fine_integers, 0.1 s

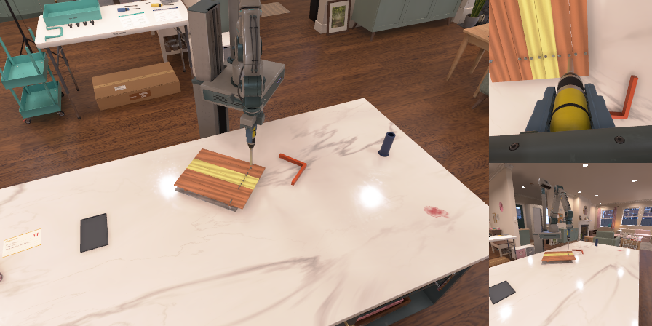R 240 -369 228, -1 0 -100, -2 100 0, 32. Base. Camera 631 -1258 1047, -30 64 -70, 91 42 -1
24029,-36904,22836,374,-31269,-29,3167,0,0,0

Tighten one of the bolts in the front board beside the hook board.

24025,-36896,22923,374,-31269,-25,2171,-9,-1,3
